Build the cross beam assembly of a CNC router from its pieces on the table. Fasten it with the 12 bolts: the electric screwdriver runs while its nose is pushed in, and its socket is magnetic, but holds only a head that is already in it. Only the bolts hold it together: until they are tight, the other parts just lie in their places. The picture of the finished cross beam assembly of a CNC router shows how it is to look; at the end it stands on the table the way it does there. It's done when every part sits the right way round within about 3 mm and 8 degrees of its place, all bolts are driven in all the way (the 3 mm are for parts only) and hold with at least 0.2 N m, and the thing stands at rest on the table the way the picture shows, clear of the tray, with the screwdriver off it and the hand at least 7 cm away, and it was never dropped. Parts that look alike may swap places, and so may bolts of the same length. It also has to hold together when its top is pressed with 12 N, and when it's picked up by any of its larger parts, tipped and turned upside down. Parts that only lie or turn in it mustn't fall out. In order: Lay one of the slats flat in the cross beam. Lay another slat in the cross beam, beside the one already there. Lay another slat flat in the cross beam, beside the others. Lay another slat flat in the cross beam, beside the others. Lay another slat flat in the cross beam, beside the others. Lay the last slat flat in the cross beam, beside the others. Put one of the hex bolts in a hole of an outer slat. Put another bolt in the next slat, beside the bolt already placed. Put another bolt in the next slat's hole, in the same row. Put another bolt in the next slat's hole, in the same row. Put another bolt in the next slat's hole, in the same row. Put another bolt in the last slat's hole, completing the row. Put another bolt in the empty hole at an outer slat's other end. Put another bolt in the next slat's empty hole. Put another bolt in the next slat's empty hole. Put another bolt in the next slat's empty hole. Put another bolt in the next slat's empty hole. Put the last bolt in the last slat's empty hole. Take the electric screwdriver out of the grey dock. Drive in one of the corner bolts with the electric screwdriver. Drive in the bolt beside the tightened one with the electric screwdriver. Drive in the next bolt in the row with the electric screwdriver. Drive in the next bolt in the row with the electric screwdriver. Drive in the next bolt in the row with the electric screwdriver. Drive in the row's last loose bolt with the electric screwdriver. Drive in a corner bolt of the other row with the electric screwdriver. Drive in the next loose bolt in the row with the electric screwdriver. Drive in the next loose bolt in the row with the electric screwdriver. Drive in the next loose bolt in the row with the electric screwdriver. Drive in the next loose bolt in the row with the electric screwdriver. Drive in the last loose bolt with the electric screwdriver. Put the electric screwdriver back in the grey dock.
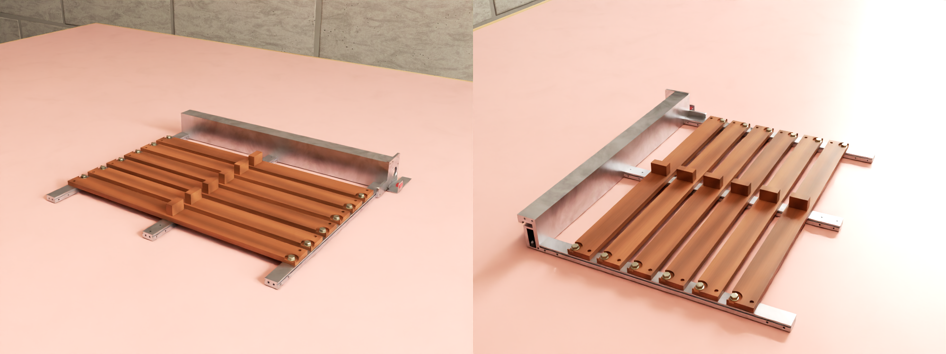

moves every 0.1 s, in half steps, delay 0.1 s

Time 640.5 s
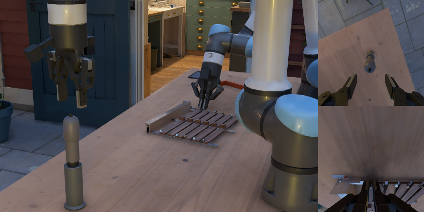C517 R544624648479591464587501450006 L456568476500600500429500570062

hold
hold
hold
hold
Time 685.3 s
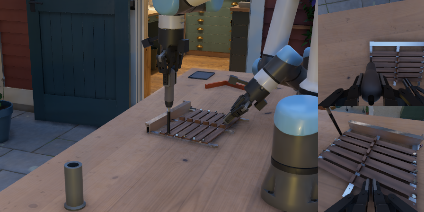C517 R561622607436576507511501599006 L511584583500600499550501587034

hold
L501498502
L501496502
L501498502
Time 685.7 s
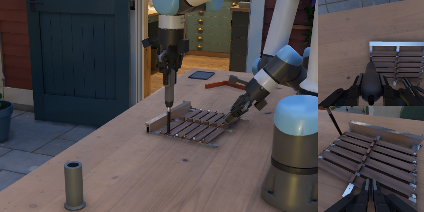C517 R561622607436576507511501599006 L511584583500600499550501587034

hold
L500500500
L500500500
hold
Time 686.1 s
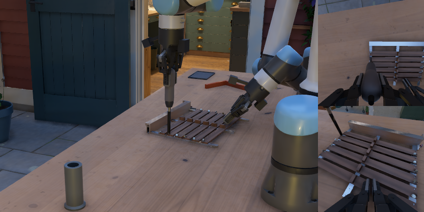C517 R561622607436576507511501599006 L511584583500600499550501587034

hold
hold
hold
hold
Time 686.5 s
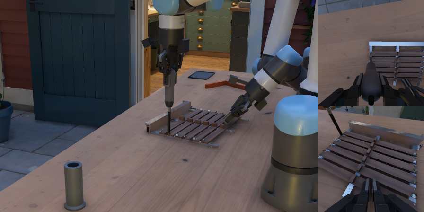C517 R561622607436576507511501599006 L511584583500600499550501587034

hold
hold
L500498500
hold
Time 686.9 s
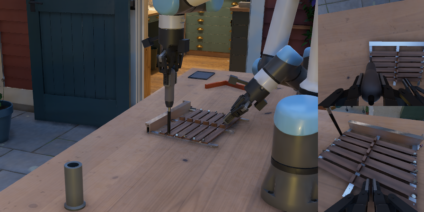C517 R561622607436576507511501599006 L511584583500600499550501587034

hold
hold
L499500498
hold
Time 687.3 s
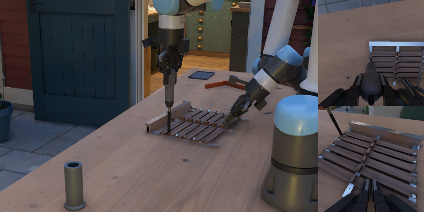C517 R561622607436576507511501599006 L511584583500600499550501587034

hold
hold
hold
hold
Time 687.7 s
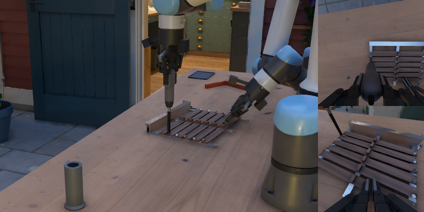C517 R561622607436576507511501599006 L511584583500600500550500587034

hold
L500502500
L500504500
L500508500
L500510500
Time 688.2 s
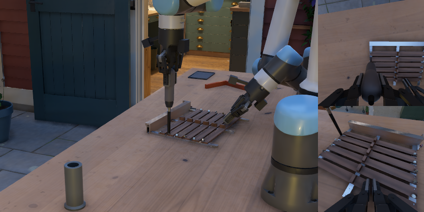C517 R561622607436576507511501599006 L511584583500600499550501587034

L500510500
hold
hold
hold
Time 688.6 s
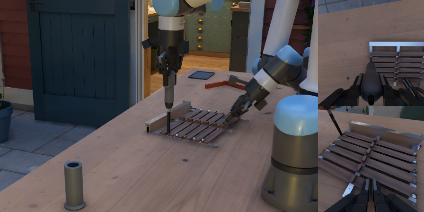C517 R561622607436576507511501599006 L511585583500600499550501587034

hold
hold
hold
hold
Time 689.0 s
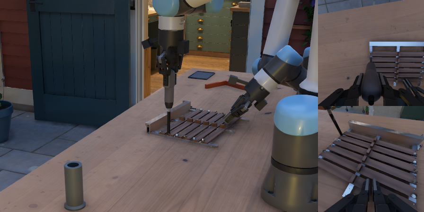C517 R561622607436576507511501599006 L511585583500600499550501587034

hold
hold
hold
L500508500
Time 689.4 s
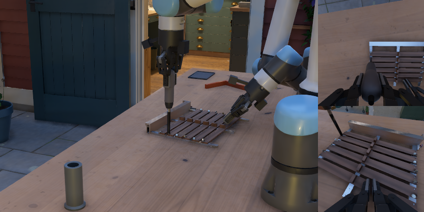C517 R561622607436576507511501599006 L511585583500600499550501587034

hold
hold
hold
L502508499
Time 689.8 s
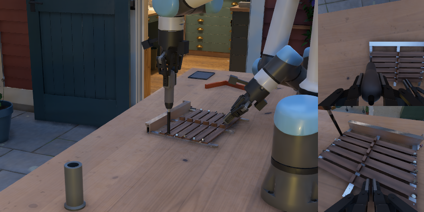C517 R561622607436576507511501599006 L511585583500600499550501587034

hold
L500508500
L500508500
hold
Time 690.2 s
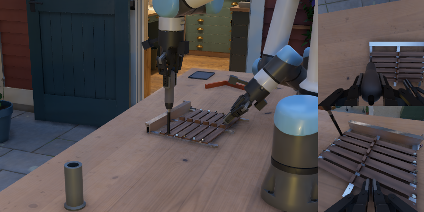C517 R561622607436576507511501599006 L511585583500600499550501587034

hold
L500508500
hold
hold
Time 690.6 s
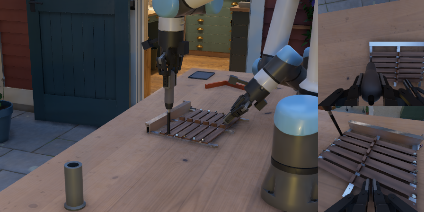C517 R561622607436576507511501599006 L511585583500600499550501587034

L502508499
hold
hold
L500508500
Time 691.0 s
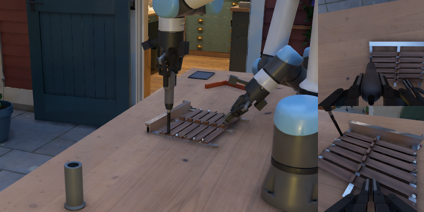C517 R561622607436576507511501599006 L511585583500600499550501587034

hold
hold
L502508499
hold
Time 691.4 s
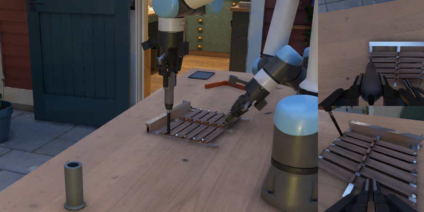C517 R561622607436576507511501599006 L511586583500600499550501587034

hold
L500510500
hold
hold
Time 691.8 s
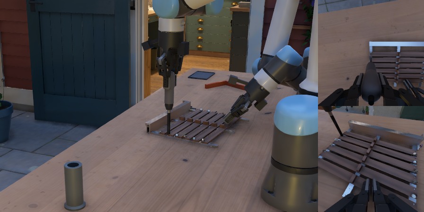C517 R561622607436576507511501599006 L511586583500600499550501587034

hold
hold
hold
hold
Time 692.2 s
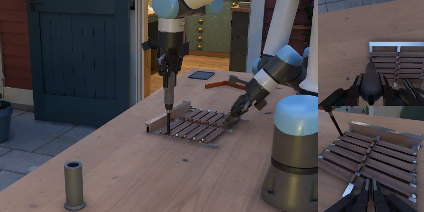C517 R561622607436576507511501599006 L511586583500600499550501587034

hold
hold
hold
hold
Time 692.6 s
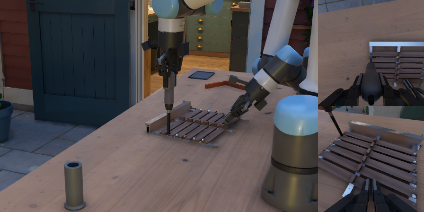C517 R561622607436576507511501599006 L511586583500600499550501587034

hold
L502504499
L501498497
L502490499
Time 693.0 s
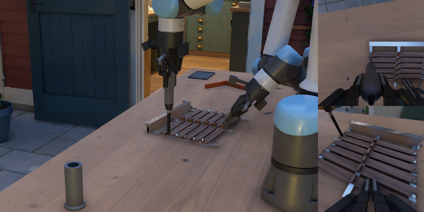C517 R561622607436576507511501599006 L511586583500600499550501587034

L502480499
L507476497
L514480491
L519490489
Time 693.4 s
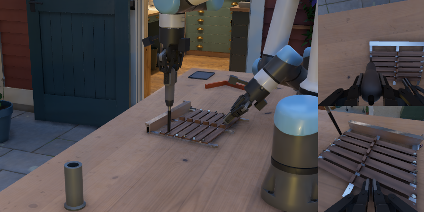C517 R561622607436576507511501599006 L512582582500600499550501587034

L518494491
L513496494
L507498497
hold
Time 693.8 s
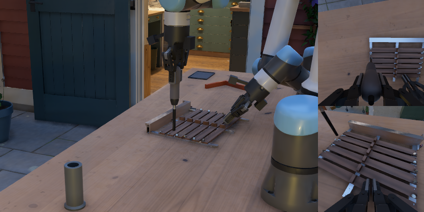C517 R561622607436576507511501599006 L515581581500600499550501587034

L500500500
hold
hold
hold
